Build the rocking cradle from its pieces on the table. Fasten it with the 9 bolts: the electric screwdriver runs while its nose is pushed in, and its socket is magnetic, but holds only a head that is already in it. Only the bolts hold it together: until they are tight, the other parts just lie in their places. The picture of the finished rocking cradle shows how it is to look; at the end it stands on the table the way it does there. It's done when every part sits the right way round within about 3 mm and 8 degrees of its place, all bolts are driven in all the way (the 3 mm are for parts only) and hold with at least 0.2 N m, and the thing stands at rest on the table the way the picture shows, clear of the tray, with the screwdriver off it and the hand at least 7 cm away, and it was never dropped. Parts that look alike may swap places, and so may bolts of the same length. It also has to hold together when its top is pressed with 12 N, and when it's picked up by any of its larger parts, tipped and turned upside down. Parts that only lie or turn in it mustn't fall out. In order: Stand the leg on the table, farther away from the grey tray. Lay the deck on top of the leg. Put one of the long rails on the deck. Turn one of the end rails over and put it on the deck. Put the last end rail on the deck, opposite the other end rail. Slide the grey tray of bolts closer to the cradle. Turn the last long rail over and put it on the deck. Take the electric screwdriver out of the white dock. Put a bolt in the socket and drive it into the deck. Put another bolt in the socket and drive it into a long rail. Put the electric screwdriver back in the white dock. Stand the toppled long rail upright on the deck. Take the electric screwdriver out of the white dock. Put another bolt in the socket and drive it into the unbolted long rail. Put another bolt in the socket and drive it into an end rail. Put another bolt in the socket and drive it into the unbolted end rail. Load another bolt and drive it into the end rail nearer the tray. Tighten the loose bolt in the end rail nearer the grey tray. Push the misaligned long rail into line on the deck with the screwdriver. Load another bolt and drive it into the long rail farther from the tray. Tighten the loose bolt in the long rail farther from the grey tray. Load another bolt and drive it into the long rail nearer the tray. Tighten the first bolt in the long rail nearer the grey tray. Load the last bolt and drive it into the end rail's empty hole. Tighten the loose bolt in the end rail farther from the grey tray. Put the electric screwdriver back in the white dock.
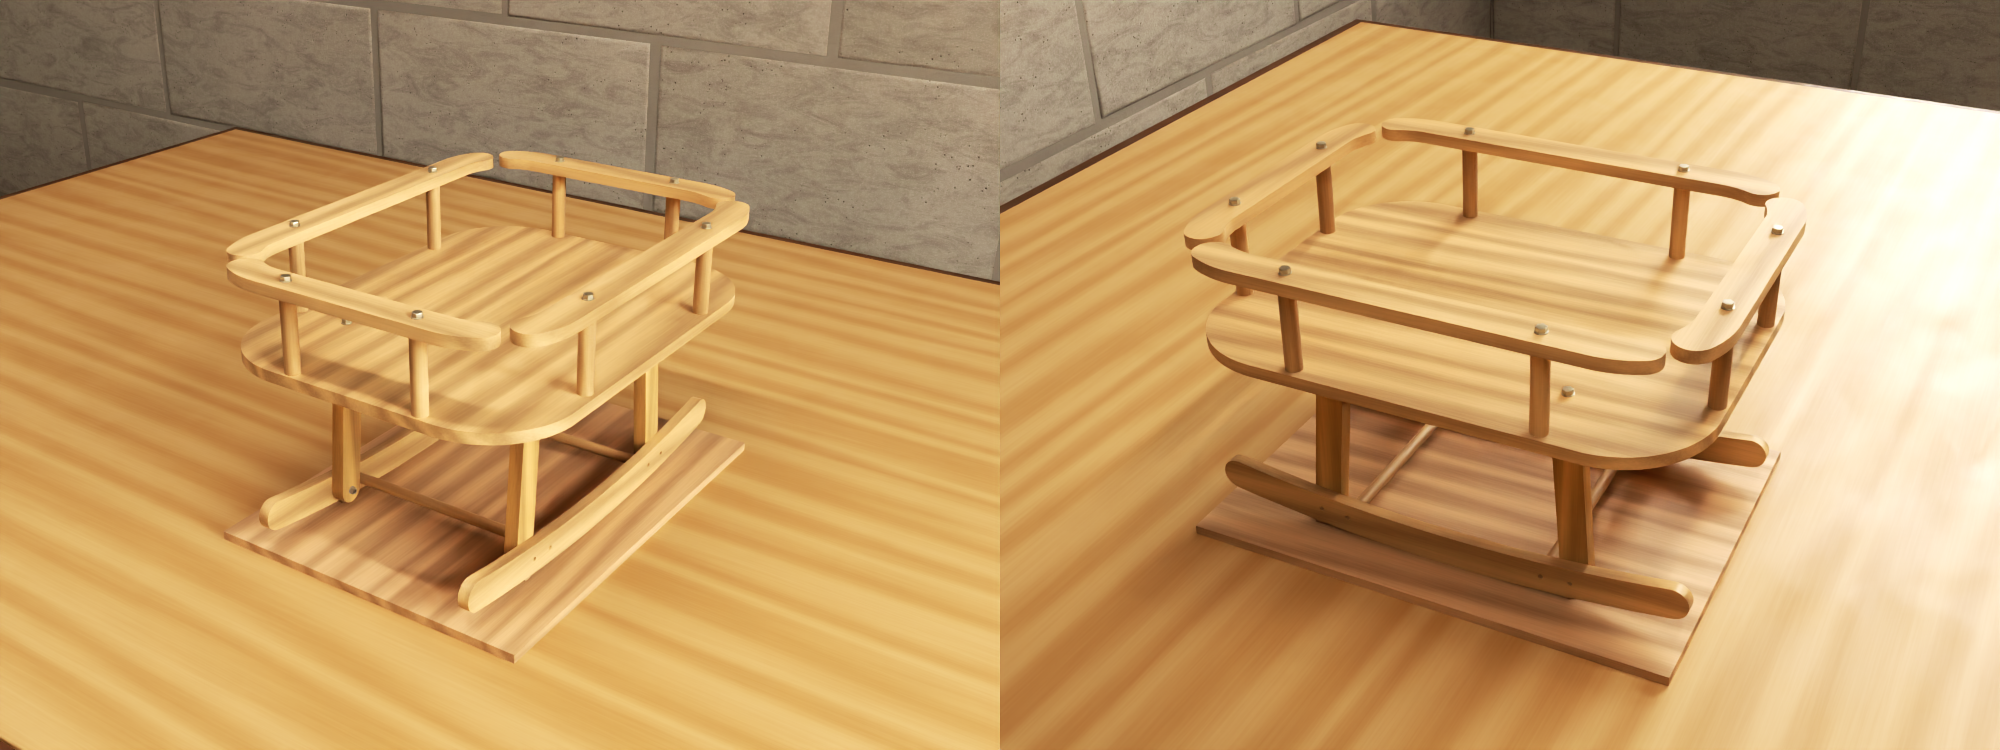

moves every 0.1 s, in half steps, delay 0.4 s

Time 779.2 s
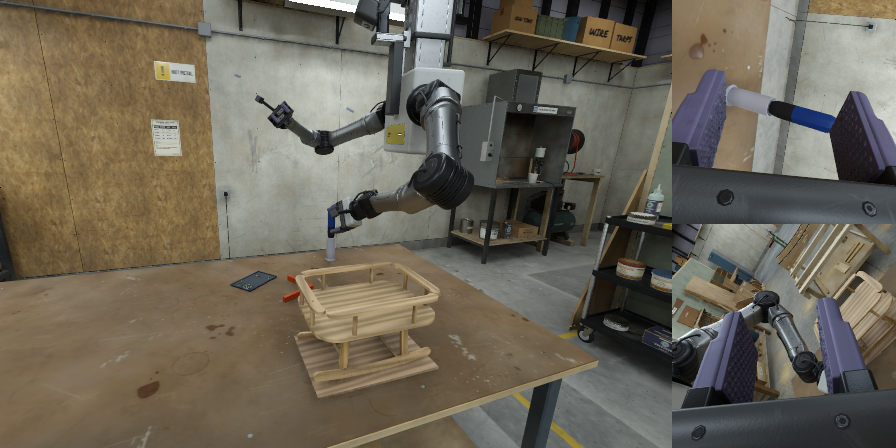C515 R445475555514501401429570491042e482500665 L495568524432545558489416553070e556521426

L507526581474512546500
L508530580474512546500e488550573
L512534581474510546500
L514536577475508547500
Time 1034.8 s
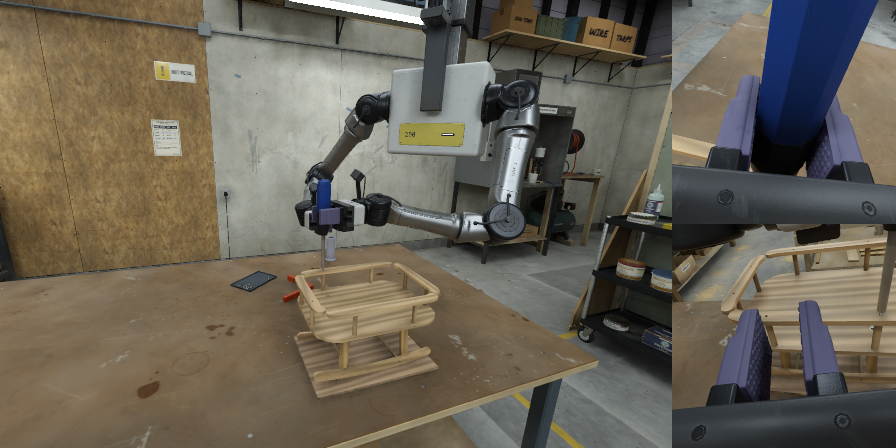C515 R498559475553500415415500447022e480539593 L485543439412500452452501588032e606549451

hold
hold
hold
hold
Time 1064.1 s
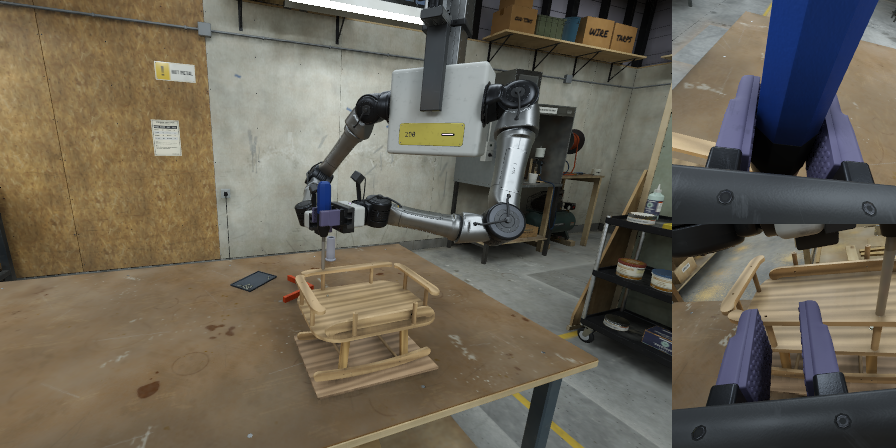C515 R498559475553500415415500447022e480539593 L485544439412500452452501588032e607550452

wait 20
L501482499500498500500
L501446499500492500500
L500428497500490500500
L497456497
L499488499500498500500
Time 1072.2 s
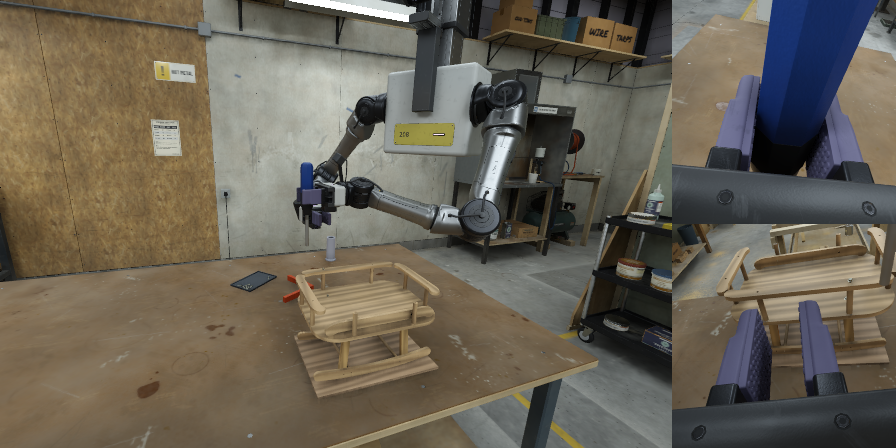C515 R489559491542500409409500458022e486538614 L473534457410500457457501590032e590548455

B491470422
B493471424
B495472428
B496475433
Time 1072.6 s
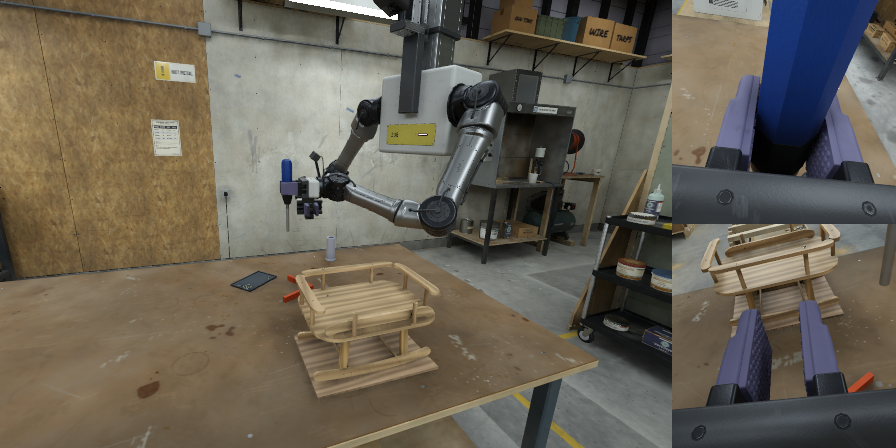C515 R476559528520500402402500480022e501538645 L452534499402501480480501598032e567548467

B498477441
B500481450
B500485460
B500489470
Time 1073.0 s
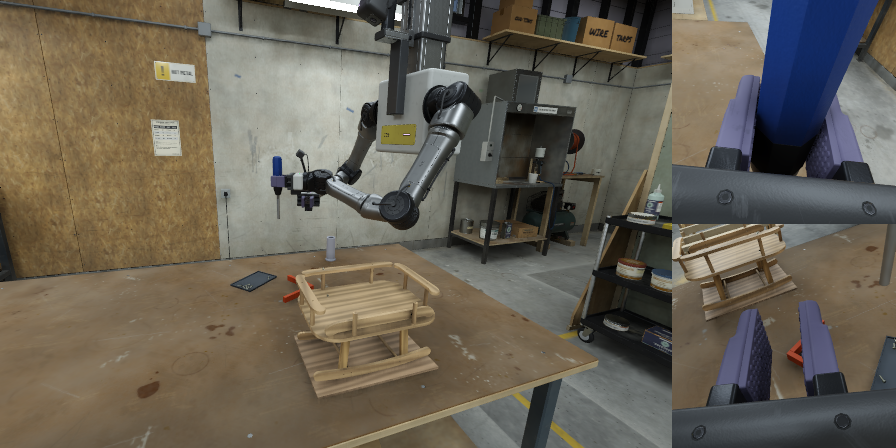C515 R469559560499500400400500501022e519538672 L440534536400500500500500600032e543548484

B501493481
hold
hold
hold
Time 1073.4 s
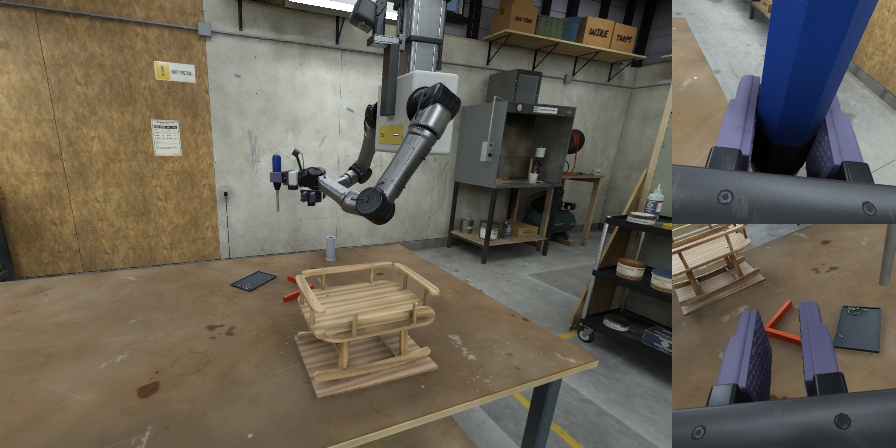C515 R467559589481500402402500519022e534538688 L434534570402500518518500598032e529548498

hold
hold
hold
hold
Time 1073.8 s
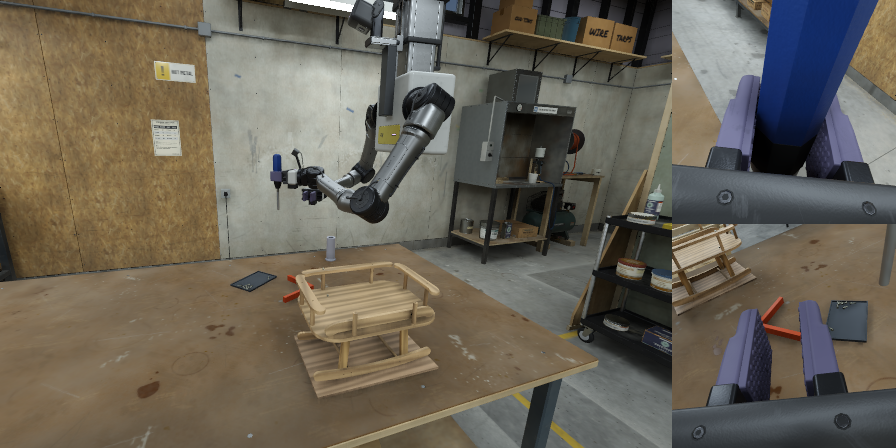C515 R467559594478500402402500522022e537539690 L433534577402500522522500598032e525548501

hold
hold
hold
hold
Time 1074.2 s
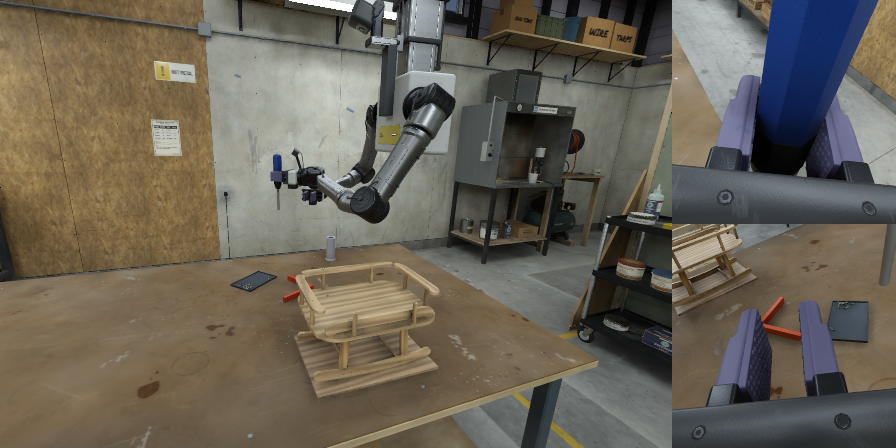C515 R467559593478500402402500522022e537539690 L433534576402501522522501598032e526548501

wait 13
R499494501503500500538 L503494500500502500500
R497478508510500499500 L515480505500510500500
R494458520521498497500 L532472508500518500500
R484438536533496497500 L559482514500526500500
R479428552540494496500 L581500520500532500500
R478432561544494495500 L590514524500532500500
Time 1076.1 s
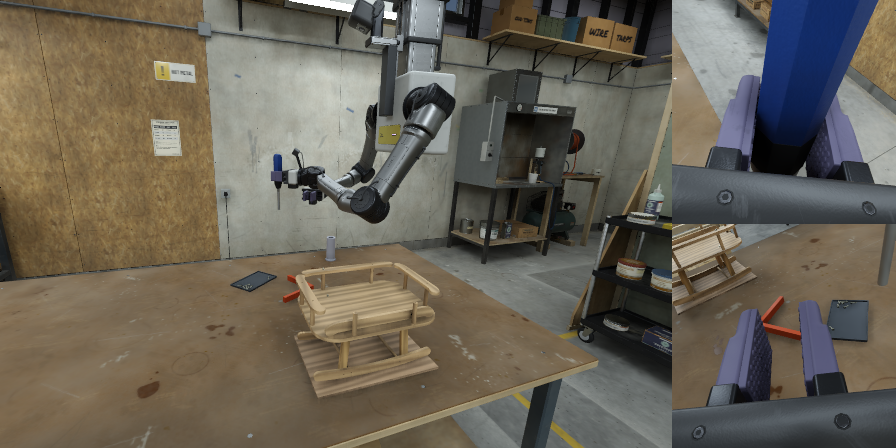C515 R467558594478502403402500522022e537538691 L434534576403501523523500597032e526548501

R474440570547494495500 L590526524500530500500
R471444575547494495500 L590534524500530500500
R471448578548494494500 L591540522500528500500
R471454584550492492500 L588544522500528500500
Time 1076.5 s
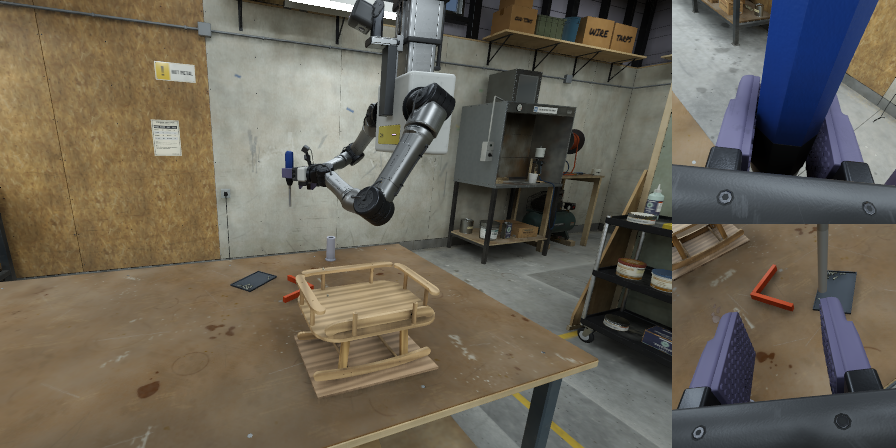C515 R464545602481527406402497519050e523515706 L448531579409501542542500591032e528547491

R469462588550492492500 L584550520500528500500
R466472593556490492500 L577552519500528500500
R469486588557490491500 L573558517500526500500
R476508563547492492500 L566568515500526500500
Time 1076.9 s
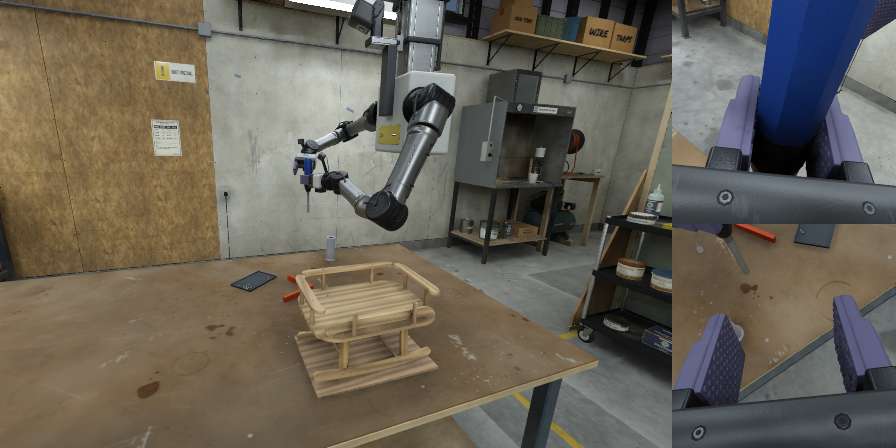C515 R458533618487559420401496513060e514484715 L467539584420501560560501580032e537549484

R487522536531494493500 L559570514500524500500
R495518513516496496500 L541558509500518500500
L521538505500512500500
L507518502
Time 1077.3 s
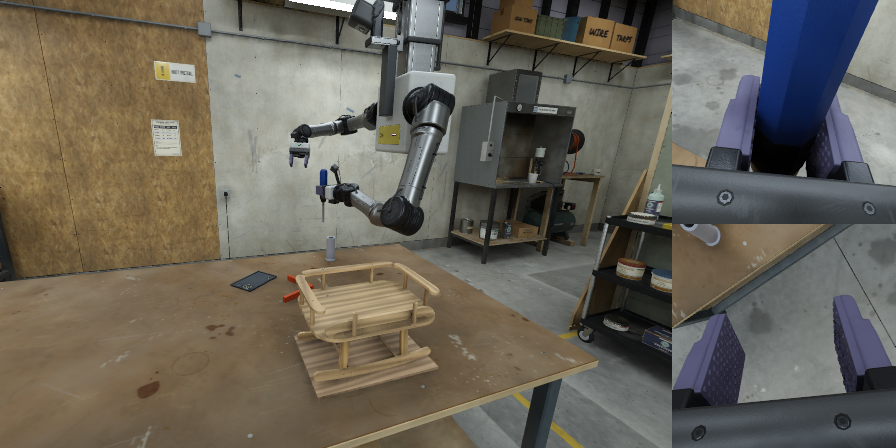C515 R451528638495586449400498506060e514476716 L484551588433501575575501567032e548552480

hold
hold
R500500500
hold
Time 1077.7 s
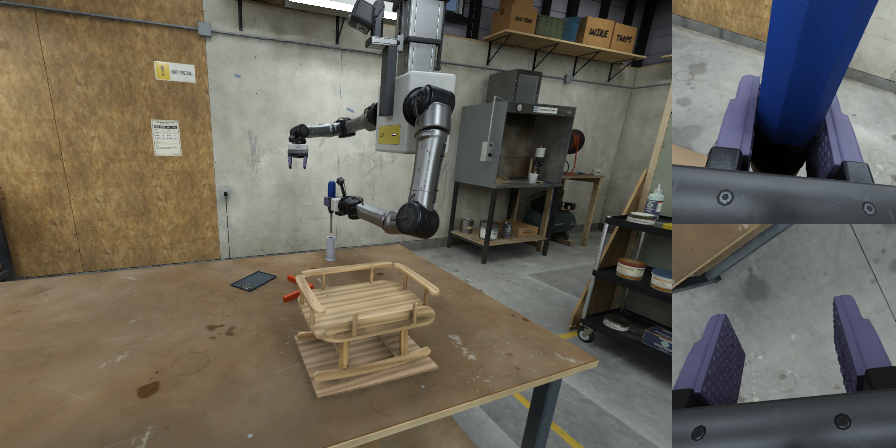C515 R451531641498591459400499503060e511480715 L491561590443500582582500557032e560556482

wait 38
L499506501
L500520500
L500534500
L500546497
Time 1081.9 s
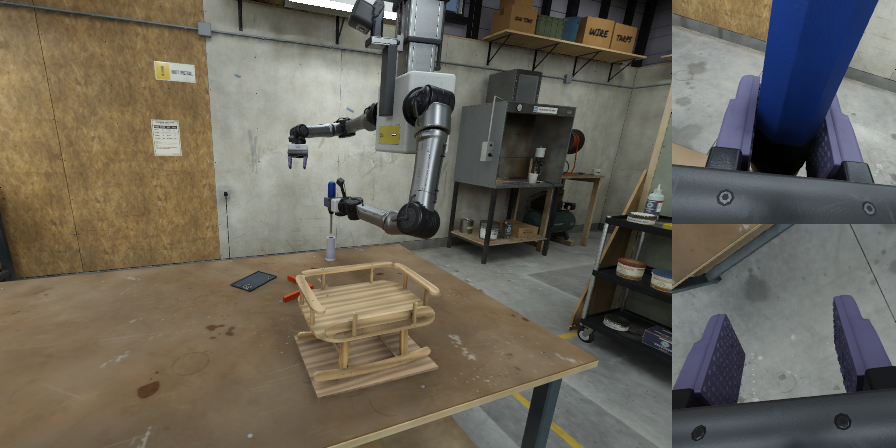C515 R450531640498591458400500503060e511480715 L491562590443501582582500557032e561556483

L501552499
L504558499
L504558499
L501556499
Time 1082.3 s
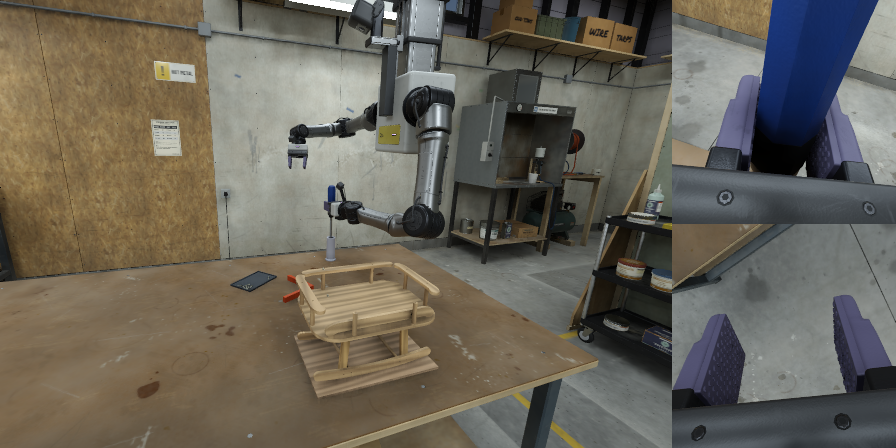C515 R450531640498591458400500503060e511480715 L491567590443500582582501557032e566558487

L499546499
L500532500
L499522501
L499520501
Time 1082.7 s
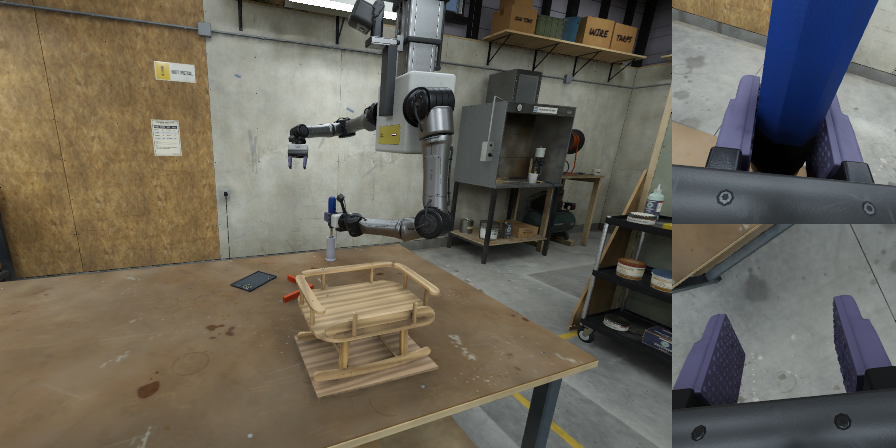C515 R451531641498591458400500503060e511480715 L492579589443500582582500557032e579561499

L499520501
L500520500
L500516500
hold
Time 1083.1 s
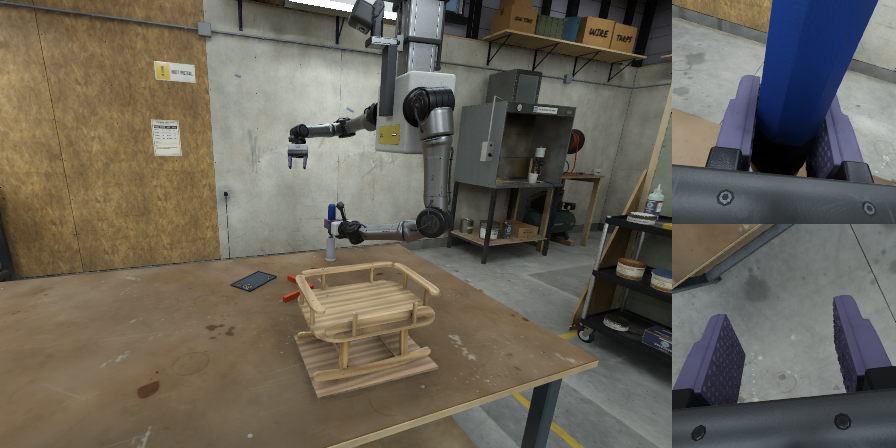C515 R450531640498591458400500503060e511480715 L492587589443500582582501557032e582562506

hold
hold
hold
hold
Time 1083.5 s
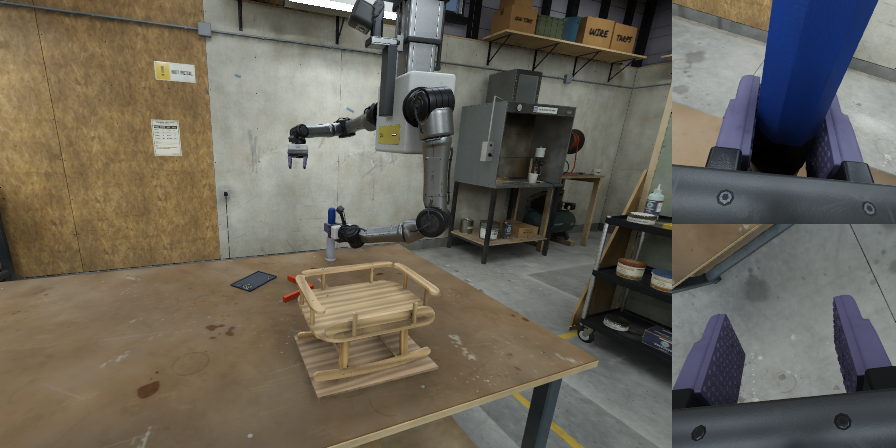C515 R450531640498591458400499503060e511480715 L492590589443500582582501557032e582562509

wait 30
L501500499500500500528
hold
hold
hold
hold
hold
hold
